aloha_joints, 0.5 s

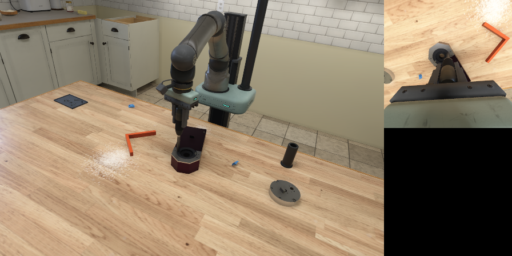R joints -12 46 -3 57 3 76 19, 690 120 182, 1 1 -100, -18 -98 -1, 30. Torso joints 430. Base. Camera 1334 464 617, -77 -35 -53, -46 88 8
[-0.209, 0.812, -0.056, 1.003, 0.046, 1.326, 0.332, 0.28, 0.430, 0.000, 0.000, 0.000]

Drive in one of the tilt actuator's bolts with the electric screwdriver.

[-0.214, 0.812, -0.060, 1.016, 0.039, 1.309, 0.336, 0.00, 0.430, 0.000, 0.000, 0.000]
